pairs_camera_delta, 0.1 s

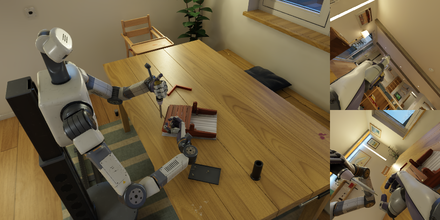R 7 58 1271, -84 -40 36, 53 -61 59, 7, tips 17 31 107, 18 63 108, 6 43 74, -10 40 66, -22 39 59. L -59 -85 1101, -41 40 -82, -88 9 48, 0, tips 69 -93 80, 22 -49 86, 5 -44 82, -11 -41 78, -29 -45 74. Base. Camera 1037, -7 -77 -63

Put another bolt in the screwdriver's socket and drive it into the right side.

R: position x=+12 y=-2 z=+16 rotation rx=-6.7 ry=+5.4 rz=-1.9 thumb thumb_x=+0 thumb_y=+0 thumb_z=+0 index index_x=+0 index_y=+0 index_z=+0 middle middle_x=+0 middle_y=+0 middle_z=-1 ring ring_x=+0 ring_y=+0 ring_z=+0 little little_x=+0 little_y=+0 little_z=+0 | L: position x=+12 y=-8 z=+18 rotation rx=-0.1 ry=-1.5 rz=-1.3 thumb thumb_x=-4 thumb_y=-2 thumb_z=+0 index index_x=+0 index_y=+1 index_z=-3 middle middle_x=+0 middle_y=+0 middle_z=-4 ring ring_x=+0 ring_y=+0 ring_z=-3 little little_x=+0 little_y=+0 little_z=-2 | base forward=+0 left=+0 turn_left=+0.0
